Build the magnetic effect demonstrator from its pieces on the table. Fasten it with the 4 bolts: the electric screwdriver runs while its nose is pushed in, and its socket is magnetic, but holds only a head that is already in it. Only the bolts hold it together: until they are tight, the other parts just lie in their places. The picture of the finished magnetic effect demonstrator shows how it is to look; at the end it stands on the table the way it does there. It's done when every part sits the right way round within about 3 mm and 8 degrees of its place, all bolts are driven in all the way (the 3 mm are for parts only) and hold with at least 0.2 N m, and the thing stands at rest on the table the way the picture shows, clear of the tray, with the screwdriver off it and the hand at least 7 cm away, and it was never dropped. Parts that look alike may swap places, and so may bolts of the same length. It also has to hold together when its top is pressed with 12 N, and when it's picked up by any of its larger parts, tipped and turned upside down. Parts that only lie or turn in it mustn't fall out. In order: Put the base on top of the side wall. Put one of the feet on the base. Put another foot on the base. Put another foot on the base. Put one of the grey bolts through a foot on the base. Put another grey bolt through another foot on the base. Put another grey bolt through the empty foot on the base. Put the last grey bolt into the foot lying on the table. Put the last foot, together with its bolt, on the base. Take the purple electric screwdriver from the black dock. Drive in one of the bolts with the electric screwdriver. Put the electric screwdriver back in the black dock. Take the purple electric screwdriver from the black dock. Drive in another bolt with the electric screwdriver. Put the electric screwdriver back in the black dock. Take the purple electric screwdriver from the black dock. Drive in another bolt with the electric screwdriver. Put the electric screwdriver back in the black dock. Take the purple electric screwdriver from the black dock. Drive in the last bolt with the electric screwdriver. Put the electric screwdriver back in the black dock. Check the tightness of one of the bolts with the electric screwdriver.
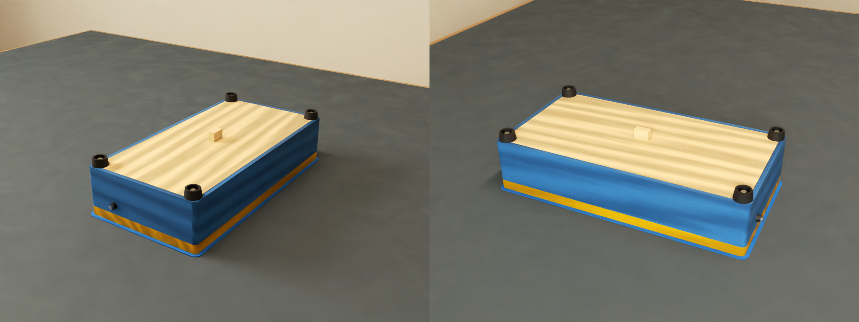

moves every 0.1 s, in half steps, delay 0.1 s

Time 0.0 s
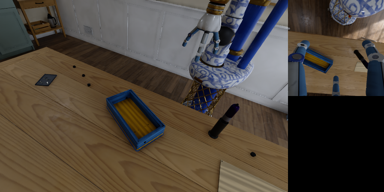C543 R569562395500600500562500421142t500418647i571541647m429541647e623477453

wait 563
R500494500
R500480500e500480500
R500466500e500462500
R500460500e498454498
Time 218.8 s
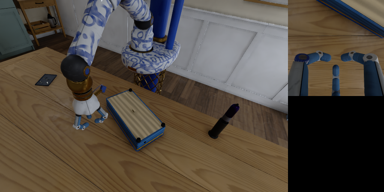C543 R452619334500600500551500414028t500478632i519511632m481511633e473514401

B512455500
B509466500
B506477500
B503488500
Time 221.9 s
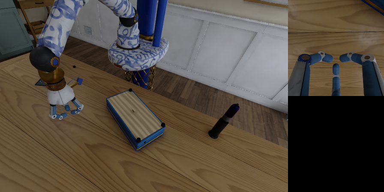C543 R429620346500600500550500413018t500484632i515509632m486508633e452510410

R430508575t500502498i496498497m505497497
R430510575500504500500t500506496i492495494m509495494
R430510575502504500500t500507495i490494493m511494492
R432510573502504500500t500505497i492496496m508496495
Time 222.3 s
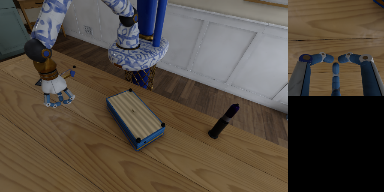C543 R415622362500600499548499412006t500488630i509505629m492505629e444506418

R432512573500504500500t500497503i504503504m495504504
R430512575500504500500m495505505
R428510575t500496504
R428510573500504500500
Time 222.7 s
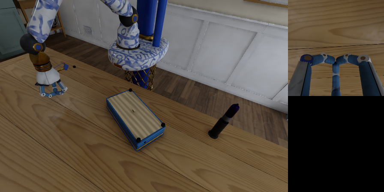C543 R400625378500600500545499411009t500487631i510506631m490506631e435505426

R428512573
R428510575502504500500
R428510577502504500500
R427510579500504500500
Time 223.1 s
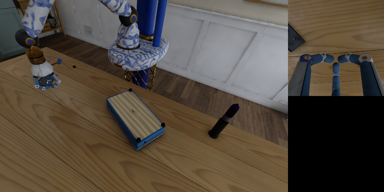C543 R385627394501600500543500410012t500486633i512507632m488507633e426507434

R427510579
R427510579500504502500
R432510575
R432510573500504500500
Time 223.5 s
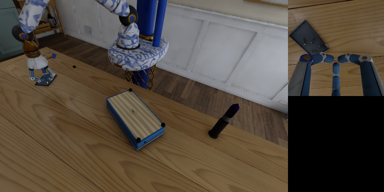C543 R370629411501600500541500409012t500486633i512507632m488507633e418510444

R437512566500504500500
R448514553
R460514540
R473514527500502502500
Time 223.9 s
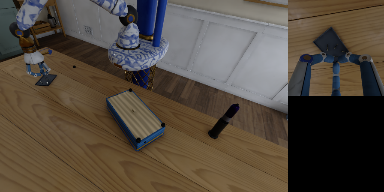C543 R358632424501600500539499408012t500486633i512507632m488507633e412516451

R484512518
R491506509
hold
hold
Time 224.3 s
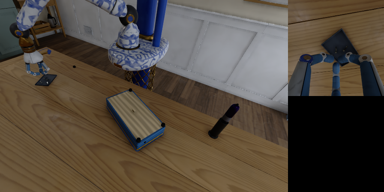C543 R354634427501600500538499408012t500486633i512507632m488507633e411517452

hold
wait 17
R500502500
R500506500
R500510500
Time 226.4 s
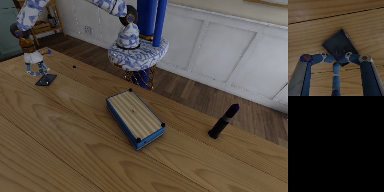C543 R354635427500600500538499408012t500486633i512507632m488507633e411518452

R500510500
R500510500
R500510500500498500500
R500512500
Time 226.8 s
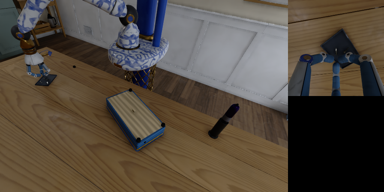C543 R355637427500600500539499408012t500486633i512507632m488507633e410519452

R502512500
R502512500
R502510500
R500510500
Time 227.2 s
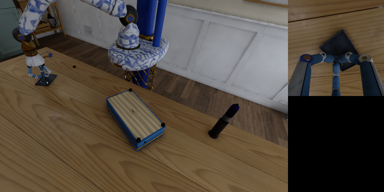C543 R355640427501600500539499408012t500486633i512507632m488507633e409521452

R500510500
R502512500500498500500
R502512500
R502512500
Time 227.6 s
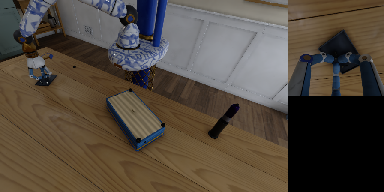C543 R355642427501600500540499408012t500486633i512507632m488507633e409523452

R500510500
R500506500
R500504500
R500504500
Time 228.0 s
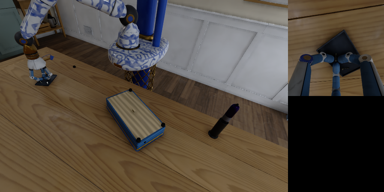C543 R355644427501600500540499408012t500486633i512507632m488507633e408524451

R500504500
R500504500
R500500500m499500500
hold
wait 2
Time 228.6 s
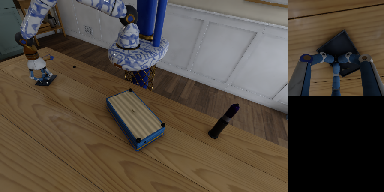C543 R355644427500600500540499408011t500486632i512507632m488507632e408524451

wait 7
R500504500t500501500m501499500
Rt500502499i499499499m502499499
Rt500504498i495497497m505497497
Rt500506496i491495494m508495494
Rt500506497m508495495
Rt500505497i493496495m507496495
hold
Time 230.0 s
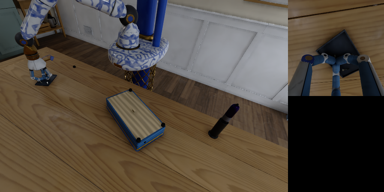C543 R355645427500600500540499408002t500490630i508504629m493504629e408524451

Rt500506497i492496495m508495495
hold
hold
Ri491495494m508495494
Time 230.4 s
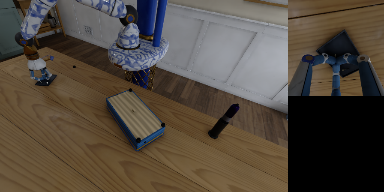C543 R355645427501600500540499408002t500491630i508504630m493504630e408524451

hold
hold
hold
hold
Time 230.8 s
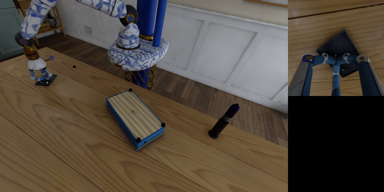C543 R355645427501600500540499408001t500491631i507504630m493504630e408524451

hold
Ri491496493
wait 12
Ri491497493
Rt500505497
hold
hold
hold
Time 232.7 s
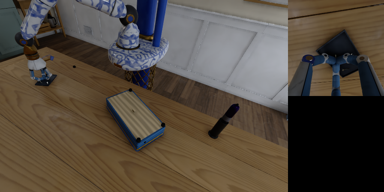C543 R355645427501600500540499408001t500491631i507504630m493504630e408524451

hold
hold
hold
hold
hold
Ri490497492
hold
hold
hold
hold
hold
hold
hold
Rm509496493
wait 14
Rt500504498i489497492
hold
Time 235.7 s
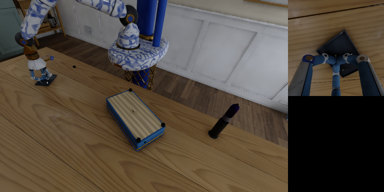C543 R355645427500600500540499408001t500491631i507504630m493504630e408524451

hold
hold
hold
Rm509496494
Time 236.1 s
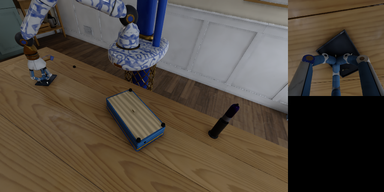C543 R355645427501600500540499408001t500491631i506505630m493504630e408524451

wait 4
Ri491495491
hold
hold
hold
Ri491494491
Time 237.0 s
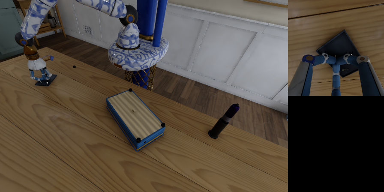C543 R355645427501600500540499408001t500491631i506505630m493504630e408524451

hold
Rm508497494
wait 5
Rt500505497
Ri491493491
R500490500
R502476498500502500500
R511460495500512500500m508497495
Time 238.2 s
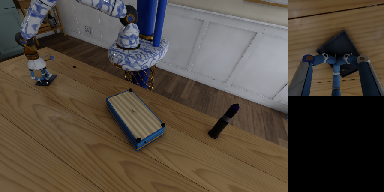C543 R355643427501600500540499408001t500491631i506505630m494505630e409523451

R521450490500526500500
R530448487500534500500
R534448485500538500500
R536452484500538498500m507496495
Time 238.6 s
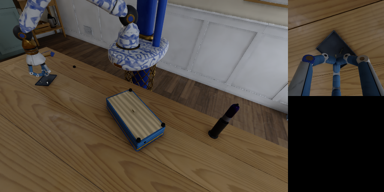C543 R360633425500600499521499402001t500491631i507505630m494505630e415512449

R536454484500538498500
R536458484502538498500
R538462484502538498500
R540468484500538498500
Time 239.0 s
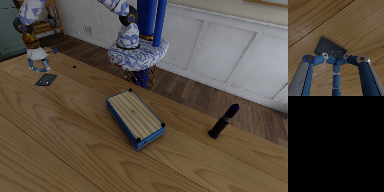C543 R367624422500600500493500400001t500491631i507505630m494505630e423503445

R540472484500538500500
R542478482500538500500i492493491
R546482479500538498500
R548486479500538498500
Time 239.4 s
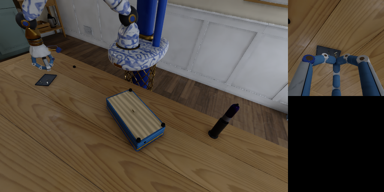C543 R376618418500600500465500406001t500491631i507505630m494505630e430497442

R550492479500538500500
R552494479500538500500
R555498478500538498500
R553500477500538498500
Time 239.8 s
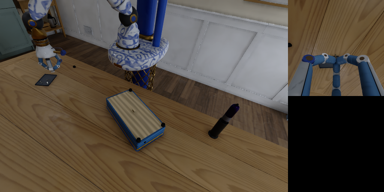C543 R387616413500600500440499420001t500491631i507505630m494505630e438493438

R555500476502538498500i491493491
R553498475502538496500m506495496
R547498477501536492500
R542500480503536490500
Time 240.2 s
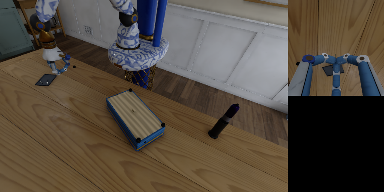C543 R399616408501600500420501440001t500491632i507504630m494505630e444491433

R542500482503536488500t500506496
R540498484505536486500
R536498484506536484500
R528500485505530486500
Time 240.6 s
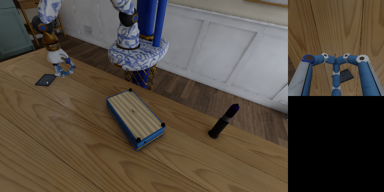C543 R408616405510599502407510464001t500490632i507504630m494505630e447492430

R521500490505524488500
R517500494505518490500
R515500493505516490500
R515500491505518490500
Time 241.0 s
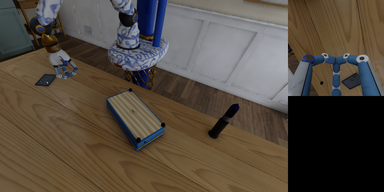C543 R412616402518598503404519481001t500490632i507504630m494505630e447494428

R513500491505518490500m505495496
R513500493507516491500
R513500493507516491500
R515500493507516491500i492493491
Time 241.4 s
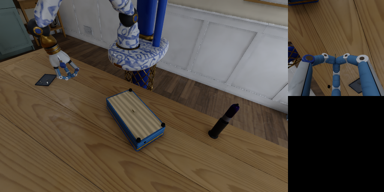C543 R416616401526597505404526494001t500490632i507504630m494505630e447496426

R515500493507516489500
R513500493507516491500
R513500493507518491500
R519500492509522487500t500506495
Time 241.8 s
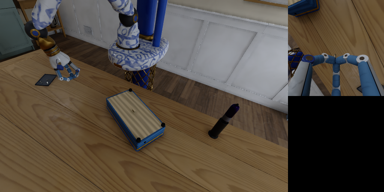C543 R419616399533594507406533507001t500490632i507504630m494504630e446498424

R523500488514526485500
R526502487518530484500
R527502489518530484500
R527500491518530484500
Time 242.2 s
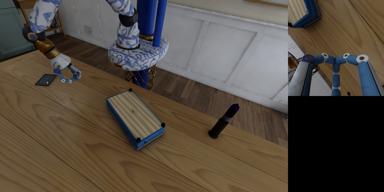C543 R424616397544589509413540530001t500490631i507504630m494504630e445502420

R525498489520530484500
R525500489522530484500
R525502489522528486500m504495497
R527502489520528486500
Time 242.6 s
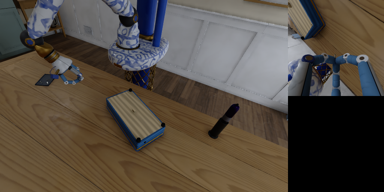C543 R430616394556582511427543554001t500490631i507504630m494504630e444507417

R528500487522528486500t500507495
R528500487522528486500
R528500487521526488500
R527502489521526488500
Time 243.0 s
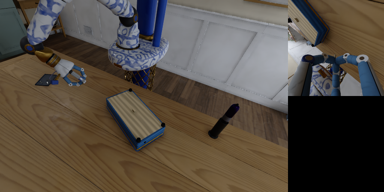C543 R436616391566575510444539574001t500490631i507504630m494504630e443511414

R527502489521526488500
R527502489523526488500
R527502489523526488500
R527500489521524488500
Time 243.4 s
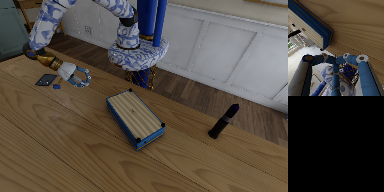C543 R443616389574567509463529588001t500490631i507504630m494504630e443515412

R527500489521524488500
R528500487523524490500m504496497
R528500487523524490500i492493491
R527500489521524488500e507514489
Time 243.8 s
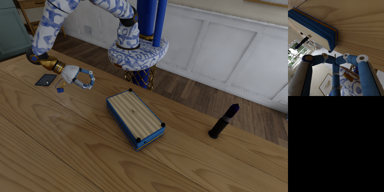C543 R449615386580560506481515597001t500490631i507504630m494504630e444517410

R529500489521524488500
R529500489524522486500
R527500489524522486500
R527502489522522486500
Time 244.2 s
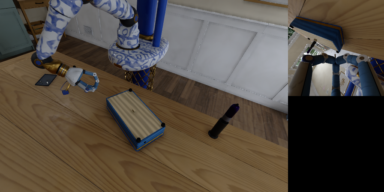C543 R455615383586551502498499600001t500490631i507504630m494504630e445520408

R527500489522522486500
R527500491522520486500m504496498
R527502489522520484500
R527504489522518484500
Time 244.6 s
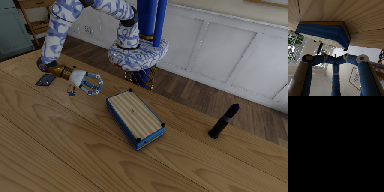C543 R461615380590543496513483598001t500490631i507503630m494504630e445523406

R525506491524518484500
R525506491524518482500
R525508489522518480500
R521514490520516482500
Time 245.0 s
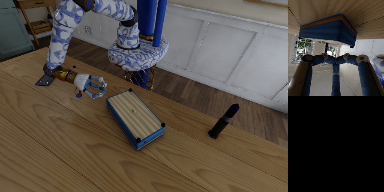C543 R467616378594532490522464591001t500490631i507503630m494504630e444528405

R521520492520514484500
R515522495513508489500
R506524499507504495500
R502518500
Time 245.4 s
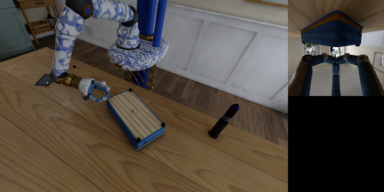C543 R470620376596524486525451584001t500490631i507503630m494504630e442534404

hold
hold
hold
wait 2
Rm503496498
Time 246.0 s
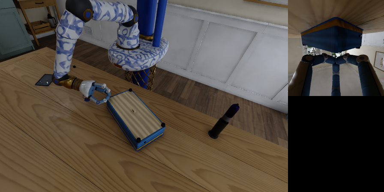C543 R470622376596524485525451583001t500490631i507503630m494504630e442535404

Rt500508494
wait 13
Rm503496499
hold
hold
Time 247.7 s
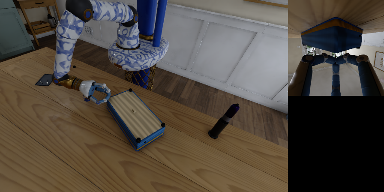C543 R470622376596524485525451583001t500490631i507503630m494504630e442535404

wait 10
Rm502496499
hold
hold
hold
hold
hold
Rt500508493
hold
hold
R500504502
R498508502
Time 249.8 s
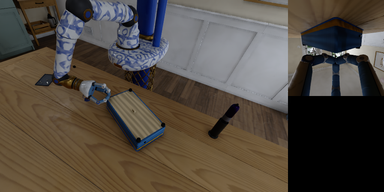C543 R470622376596524485525451583001t500490631i507503630m494503630e442535404

R498508500
R500506500
hold
R500502500
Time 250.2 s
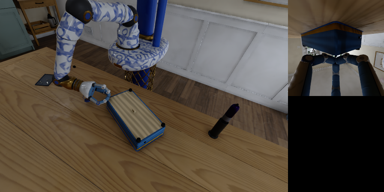C543 R470624376596524485525451583001t500490631i507503630m494503630e442536403

hold
hold
Rm502497500
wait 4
R500502500
R502504502
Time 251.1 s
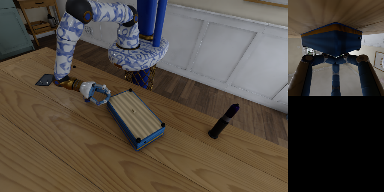C543 R470624376596524485525451583001t500490631i507503630m494503630e442537403

R500504502
Rt500507495i493494493
Rt500503498i497498497m501499500
Rt500499500i501500500m499500500
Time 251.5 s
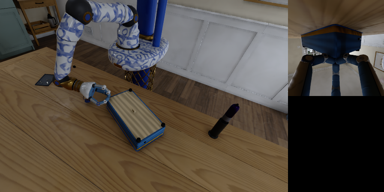C543 R470625376596524485525451583001t500490631i507503630m494504630e442537403

Ri501501500m499501500
Rt500497500i502501500m498501500
Rm498501500
hold
